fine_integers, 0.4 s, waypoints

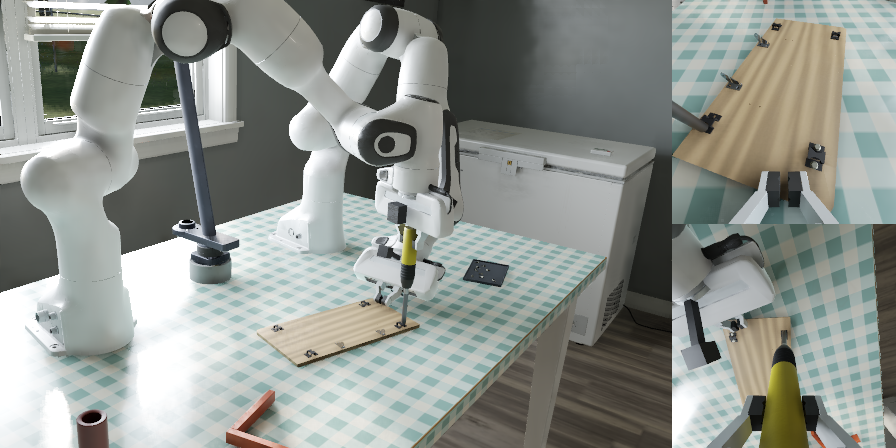R 490 80 197, 1 1 -100, 94 -34 1, 29. L 406 133 23, 1 -78 -62, -100 0 -1, 6. Camera 1085 -1031 635, -55 78 -31, 81 59 5
49033,7972,19722,25711,18033,189,2942,40608,13329,2313,16871,-16863,8189,629

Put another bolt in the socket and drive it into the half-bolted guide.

49005,7934,22132,25738,18053,57,0,40488,13341,1719,16829,-16852,8142,813
